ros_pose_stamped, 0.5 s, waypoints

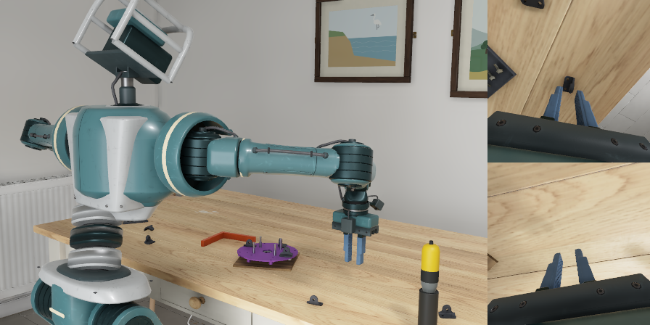R 488 -333 78, 1 1 -100, 5 -100 -1, 24. L 351 614 56, 0 0 -100, -96 -28 0, 24. Base. Camera -771 -1121 543, 72 68 -14, 68 -73 0
right_pose: {position: {x: 0.4883, y: -0.3329, z: 0.0775}, orientation: {x: -1.000, y: -0.023, z: -0.003, w: 0.004}}
right_gripper: {position: 0.0236}
left_pose: {position: {x: 0.3507, y: 0.6138, z: 0.0564}, orientation: {x: -0.800, y: 0.599, z: -0.002, w: 0.000}}
left_gripper: {position: 0.0235}
base: {forward: 0.0000, left: 0.0000, turn_left: 0.000}

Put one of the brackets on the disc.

right_pose: {position: {x: 0.4790, y: -0.4944, z: 0.0646}, orientation: {x: -0.961, y: 0.275, z: -0.002, w: 0.003}}
base: {forward: 0.0001, left: -0.0001, turn_left: 0.000}
